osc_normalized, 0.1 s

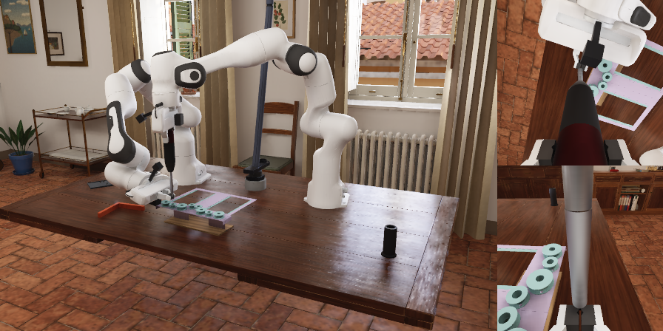R 589 -41 138, 0 98 -21, 100 0 0, 2. L 589 -31 353, 0 1 -100, -95 -31 0, 37. Camera 1797 916 669, -85 -45 -27, -46 89 -1

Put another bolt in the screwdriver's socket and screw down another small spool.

[0.000, 0.000, 0.000, 0.000, 0.000, 0.000, 1.00, 0.000, 0.000, 0.000, -0.006, 0.001, -0.117, 0.31]
